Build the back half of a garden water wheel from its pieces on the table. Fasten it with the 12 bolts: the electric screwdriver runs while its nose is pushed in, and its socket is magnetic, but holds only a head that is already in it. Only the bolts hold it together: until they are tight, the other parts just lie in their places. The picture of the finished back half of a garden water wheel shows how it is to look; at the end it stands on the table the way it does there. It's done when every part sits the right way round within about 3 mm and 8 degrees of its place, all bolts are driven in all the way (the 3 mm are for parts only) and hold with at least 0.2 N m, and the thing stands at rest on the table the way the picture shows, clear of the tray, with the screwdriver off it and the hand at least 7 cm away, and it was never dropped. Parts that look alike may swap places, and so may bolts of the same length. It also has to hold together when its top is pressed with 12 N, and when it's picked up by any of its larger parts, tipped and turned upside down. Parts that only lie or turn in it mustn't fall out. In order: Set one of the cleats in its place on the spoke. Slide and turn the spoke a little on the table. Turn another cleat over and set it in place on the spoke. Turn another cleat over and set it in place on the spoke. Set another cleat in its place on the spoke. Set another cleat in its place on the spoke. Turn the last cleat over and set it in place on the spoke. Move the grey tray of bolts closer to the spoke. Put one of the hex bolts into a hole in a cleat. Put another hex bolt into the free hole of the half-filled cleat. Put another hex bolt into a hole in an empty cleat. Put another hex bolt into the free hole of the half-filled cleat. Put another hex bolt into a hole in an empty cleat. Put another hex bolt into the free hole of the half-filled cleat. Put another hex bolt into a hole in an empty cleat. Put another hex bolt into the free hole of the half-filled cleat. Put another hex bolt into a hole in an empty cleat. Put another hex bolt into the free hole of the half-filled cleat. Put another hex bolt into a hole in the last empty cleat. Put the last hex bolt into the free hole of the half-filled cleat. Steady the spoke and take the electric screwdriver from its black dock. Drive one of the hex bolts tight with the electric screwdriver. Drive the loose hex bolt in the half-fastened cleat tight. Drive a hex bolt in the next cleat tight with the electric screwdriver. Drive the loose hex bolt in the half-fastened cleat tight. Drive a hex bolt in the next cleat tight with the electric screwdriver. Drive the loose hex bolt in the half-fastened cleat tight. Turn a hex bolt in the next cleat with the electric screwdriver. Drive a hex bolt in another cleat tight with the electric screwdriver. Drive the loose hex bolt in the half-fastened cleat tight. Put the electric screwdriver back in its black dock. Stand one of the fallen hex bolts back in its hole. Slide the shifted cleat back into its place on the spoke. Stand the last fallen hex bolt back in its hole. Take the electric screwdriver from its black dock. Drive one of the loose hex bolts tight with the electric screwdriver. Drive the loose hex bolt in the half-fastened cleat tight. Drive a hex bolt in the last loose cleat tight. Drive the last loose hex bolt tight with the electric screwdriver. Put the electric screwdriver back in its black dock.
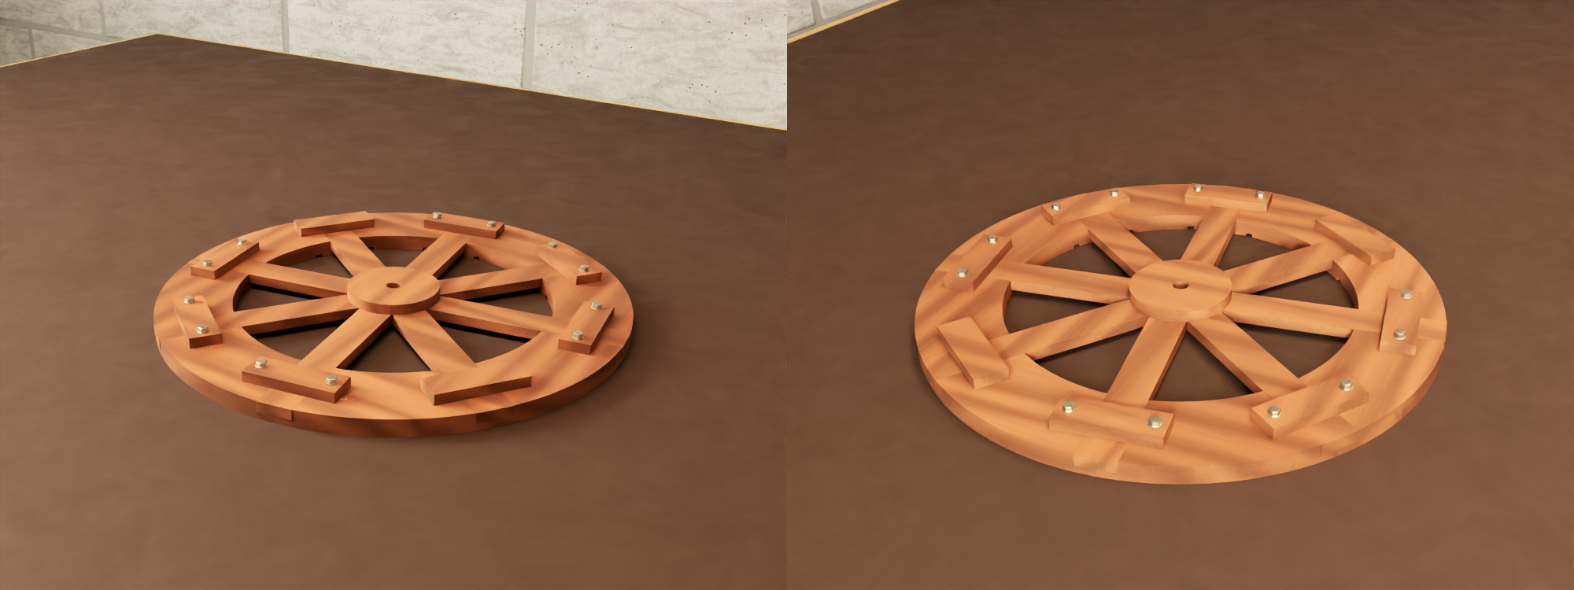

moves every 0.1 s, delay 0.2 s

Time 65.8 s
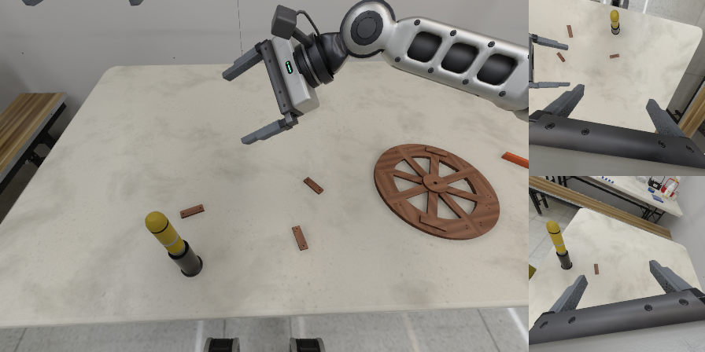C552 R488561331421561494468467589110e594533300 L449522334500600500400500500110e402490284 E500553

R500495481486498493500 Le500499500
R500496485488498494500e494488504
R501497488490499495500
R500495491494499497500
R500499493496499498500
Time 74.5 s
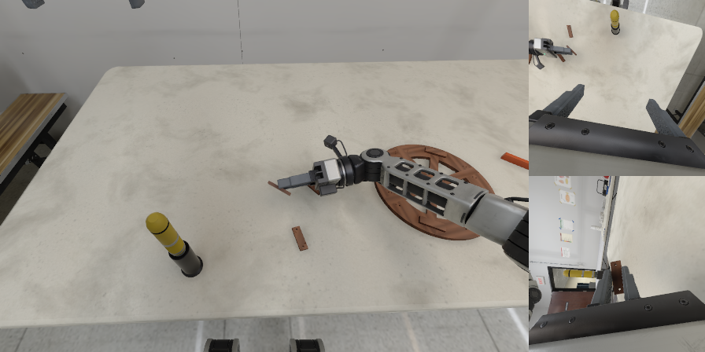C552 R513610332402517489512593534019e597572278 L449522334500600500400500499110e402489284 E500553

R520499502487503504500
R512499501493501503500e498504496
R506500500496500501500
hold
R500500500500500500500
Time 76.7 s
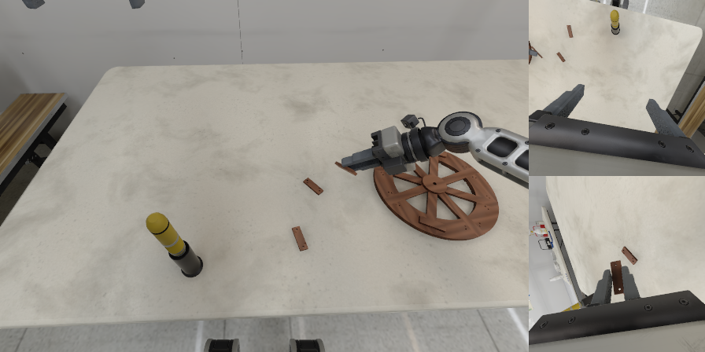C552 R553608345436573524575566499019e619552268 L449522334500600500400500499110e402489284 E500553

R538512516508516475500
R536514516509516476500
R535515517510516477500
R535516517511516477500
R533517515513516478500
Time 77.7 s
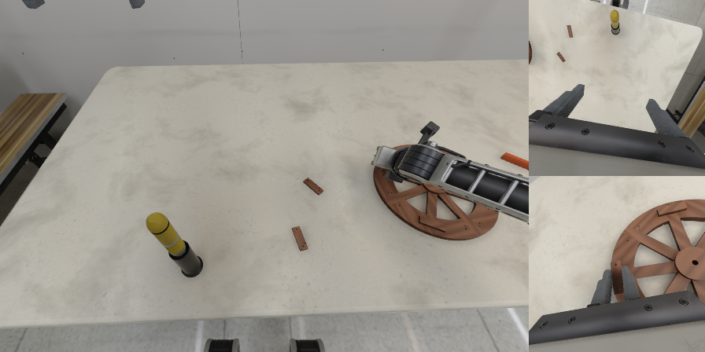C552 R587625361527570566592502461019e613560270 L449522334500600500400500499110e402489284 E500553

R501505500
hold
R500501500
hold
hold
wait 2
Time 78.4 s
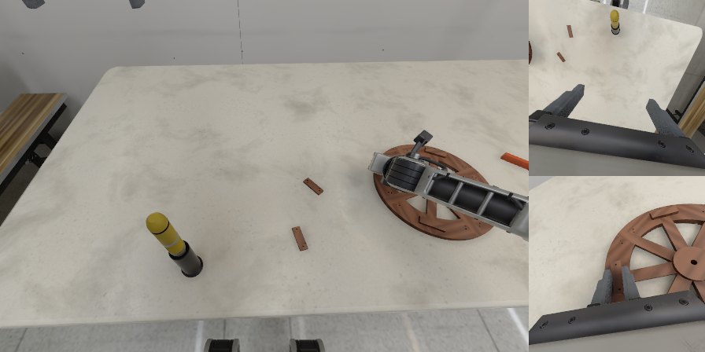C552 R588627361530567567591501459019e611562271 L449522334500600500400500499110e402489284 E500553

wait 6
R499500500
R499501500501500499500
hold
R500502499500499500500
R500502499500499500500
R499502499
R499502500
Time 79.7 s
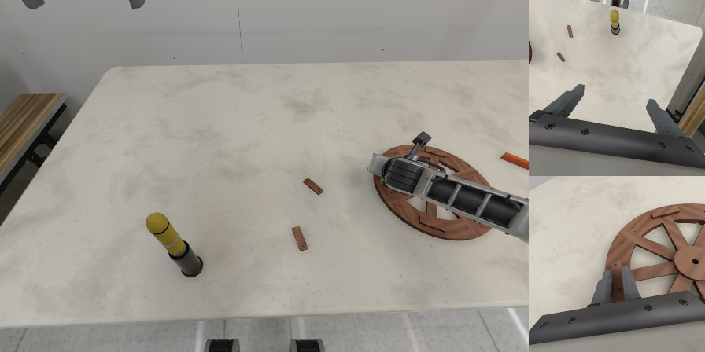C552 R588627361530567568591500459019e611563270 L449522334500600500400500499110e402489284 E500553

R500502501
R500502501
hold
R500501500
R500502500
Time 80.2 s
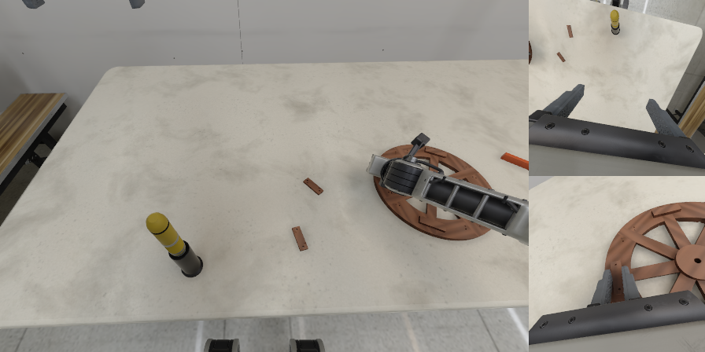C552 R587628361530567568591500459019e611563271 L449522334500600500400500499110e402489284 E500553

hold
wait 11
R500501499500500500514
R500501499500500500510
hold
hold
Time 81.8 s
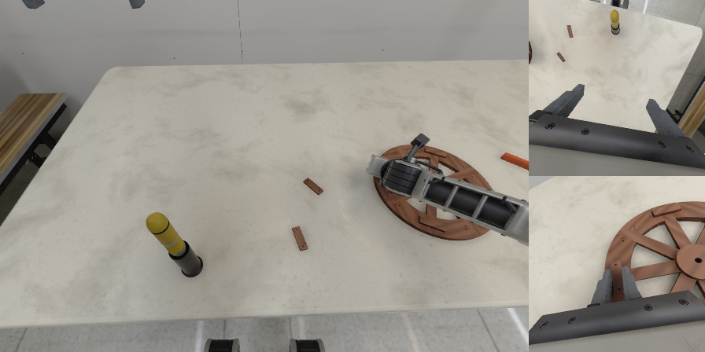C552 R587629361530566568591500459029e611564270 L449522334500600500400500499110e402489284 E500553

R500499500
R500497500
R500494501e502495502
R499490500
R499488500
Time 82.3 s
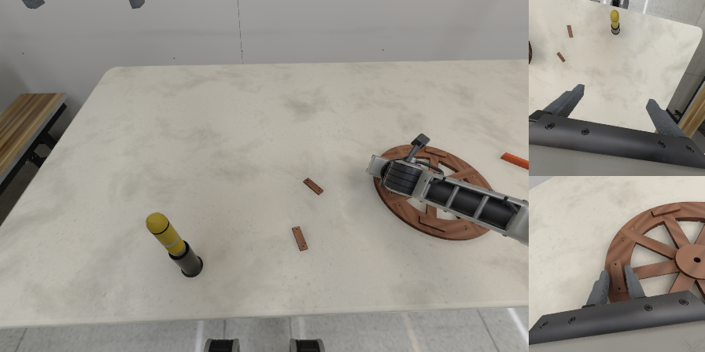C552 R587627361530566568591500459029e611563271 L449522334500600500400500499110e402489284 E500553

R500490500
R500493500
hold
hold
hold
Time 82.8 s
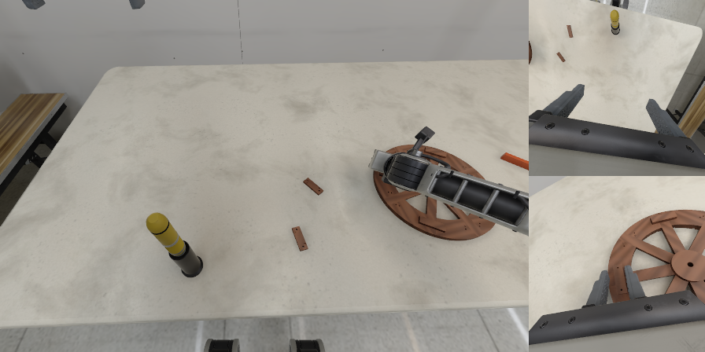C552 R587623361530566568591500459029e613561271 L449522334500600500400500499110e402489284 E500553

hold
R500500500
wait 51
R500499500
R500496500
R500491501
R501484501
R500477499
R499469498
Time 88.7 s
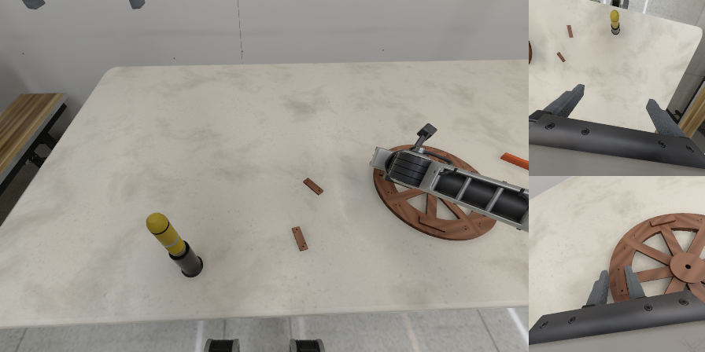C552 R587618361530566568591500460029e614559270 L449522334500600500400500499110e402489284 E500553

R497462495e510483499
R496458492
R495456489
R494455486
R494455483
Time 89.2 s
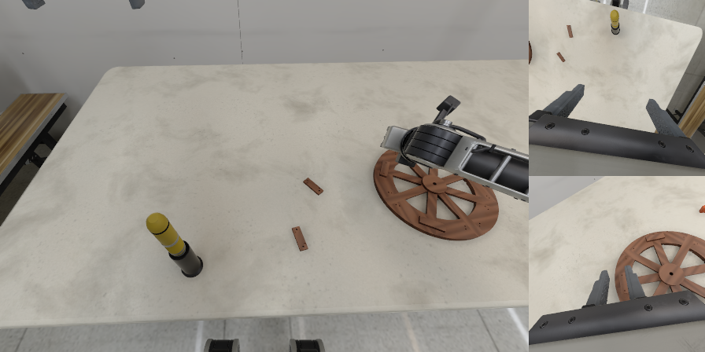C552 R585595357530566569591501460029e619551269 L449522334500600500400500499110e402489284 E500553

R494454481
R494454481e507482498
R493456482
R493461484
R494469488
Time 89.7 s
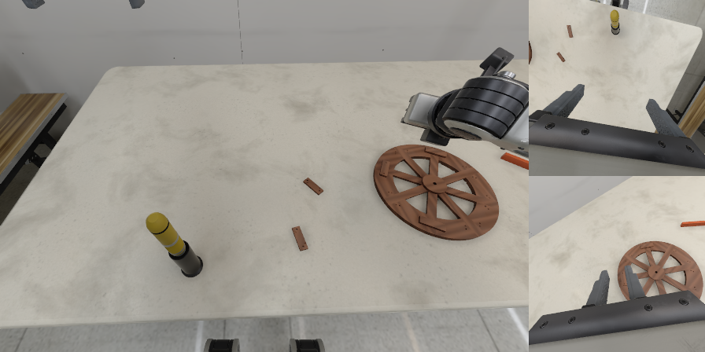C552 R582573347530566569592500460029e623542267 L449522334500600500400500499110e402489284 E500553

R496478491
R498486495
R499493497
R499497499
hold
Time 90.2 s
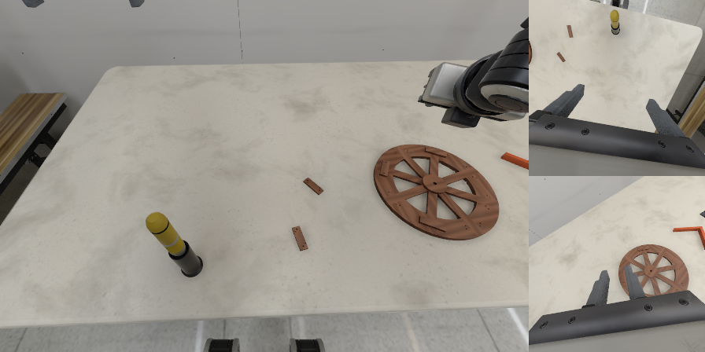C552 R580561343530566569592500460029e624539268 L449522334500600500400500499110e402489284 E500553

hold
hold
B498500500
B490500500
B476500500
B462500500
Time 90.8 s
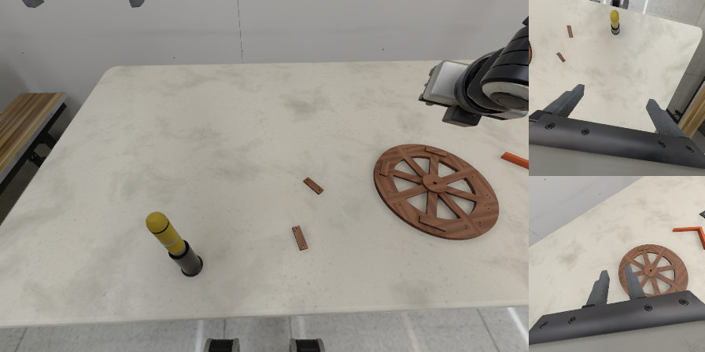C552 R580561342530567568591500460029e623539266 L449522333500600500400500499110e402489282 E500553

B451500500
B444500499
R501500499 B442500499
B445500500
R500500501 B451500500
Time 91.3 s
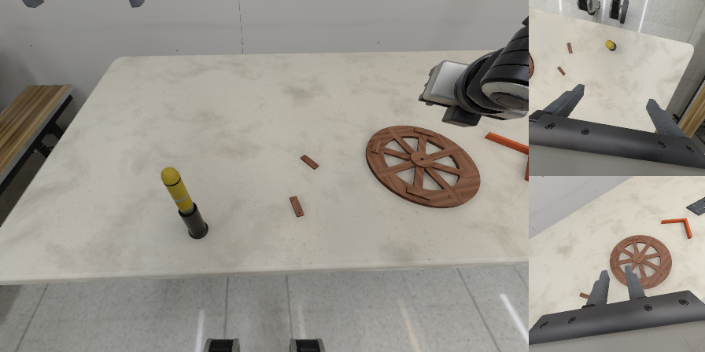C554 R579566328531566568591500458029e621544256 L447527321500600500400500501110e400494275 E500553

R499501502 B461500500
B474500500
B488500500
R501501501 L501501503 B498500497
R503501499500501500500 L503501504500501500500 B502500491
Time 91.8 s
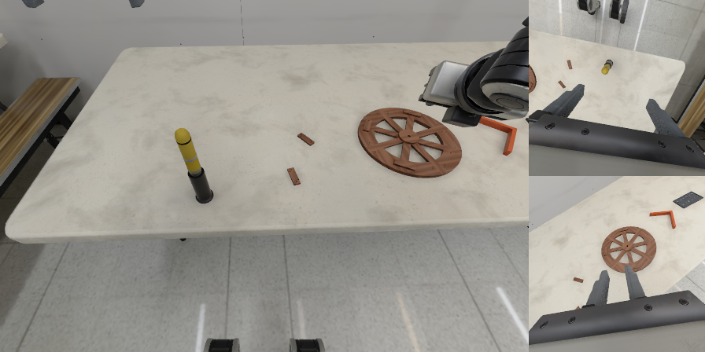C552 R579564339531566568591500458029e622542264 L448524333500600500400500502110e400492284 E500553

R507500496500502500500 L507500504500502500500 B501500484
R511500493500503500500 L510500503500502500500 B500500477
R513500491500503500500 L512500504500503500500 B499500470
R513500491500503500500 L513500505500503500500 B499500463
R512500491500503500500 L513500505500503500500 B499500457
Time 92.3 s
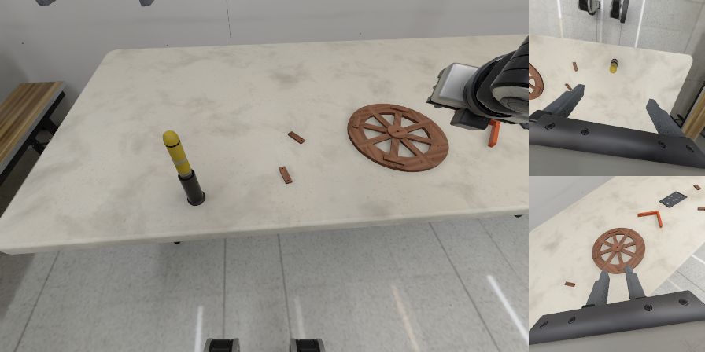C553 R587564333535566566588500453029e625540258 L456525334500600500400500507110e405491284 E500553

R512500491500503500500 L512500504500503500500 B500500451
R511500492500502500500 L511500504500503500500 B500500445
R510500492500502500500 L511500504500503500500 B500500440
R510500492500503500500 L510500504500502500500 B500500436
R509500493500503500500 L509500503501502500500 B500500431
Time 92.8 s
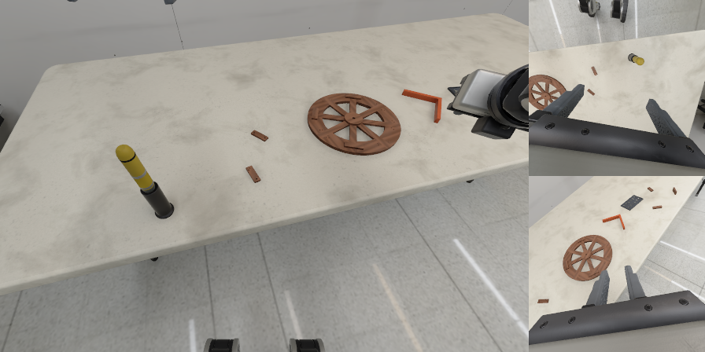C554 R598566324541566563583500445029e629538247 L468526338500600500401500517110e413493291 E500553

R507500493 L508500503501502500500 B500500427
R507500493500502500500 L508500502500502500500 B500500424
R506500495 L507500502500502500500 B500500422
R505500496500501500500 L505500502 B500500420
R504500497500501500500 L504500501500501500500 B500500419
